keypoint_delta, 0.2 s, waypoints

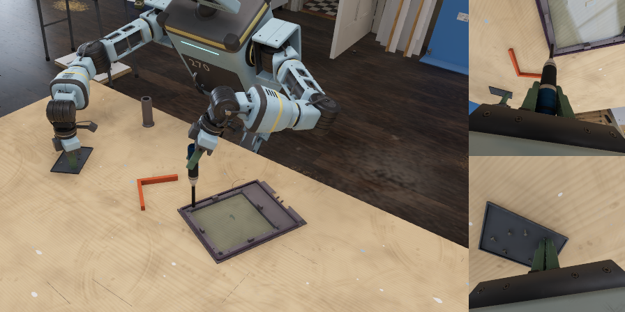R -503 974 1243, 0 100 0, 56 0 -83, 2. L -93 804 1059, -43 90 -3, 7 0 -100, 30. Base. Camera 989, 2 59 80, 100 -4 0

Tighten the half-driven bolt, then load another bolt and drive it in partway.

R500501500502500496497500503 L498499500500500530504500471 B500500500
